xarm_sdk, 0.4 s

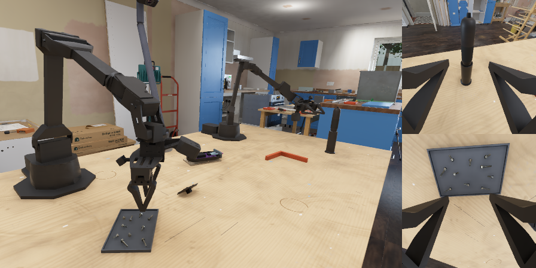R 447 -412 76, 0 -1 -100, -72 70 -1, 62. L 504 637 187, 88 -34 -34, -36 -93 0, 60. Camera 836 -689 337, -64 74 -23, 75 66 4
right.set_servo_cartesian([447.0, -412.2, 76.3, -179.7, -0.2, -134.3])
right.set_gripper_position(795)
left.set_servo_cartesian([504.1, 636.6, 187.5, -179.6, -70.3, -21.6])
left.set_gripper_position(777)

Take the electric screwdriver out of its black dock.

right.set_servo_cartesian([447.0, -412.3, 76.3, -179.7, -0.2, -134.3])
left.set_servo_cartesian([513.8, 633.9, 184.4, -180.7, -70.4, -20.0])
